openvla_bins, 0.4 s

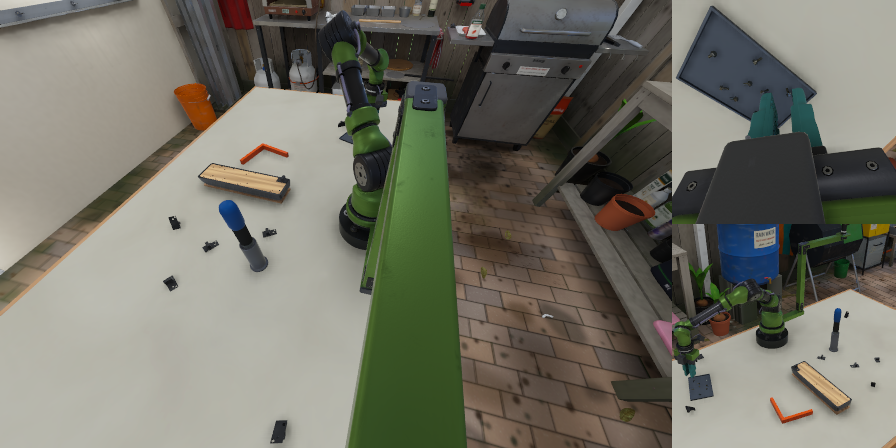R 144 -417 933, 0 62 79, 96 -22 16, 18. Camera 540, 0 -62 -78

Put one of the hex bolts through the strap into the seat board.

128 132 134 128 119 117 49
